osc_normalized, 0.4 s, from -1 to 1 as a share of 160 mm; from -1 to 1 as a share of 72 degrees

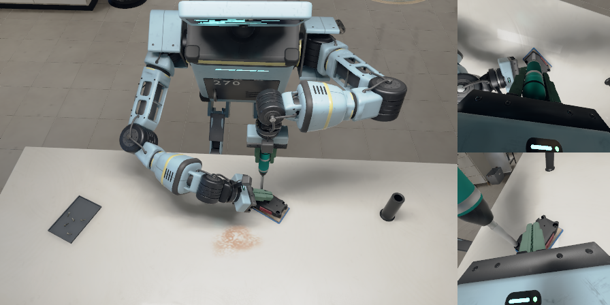R 481 101 68, -23 85 -47, 97 26 0, 1. L 438 80 206, 0 0 -100, 0 100 0, 32. Base. Camera 1127 16 1073, -63 -4 -78, -6 100 0

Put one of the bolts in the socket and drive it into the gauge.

[0.000, 0.000, 0.000, 0.000, 0.000, 0.000, 0.90, 0.010, 0.001, -0.006, 0.000, 0.000, 0.000, 1.00, 0.000, 0.000, 0.000]
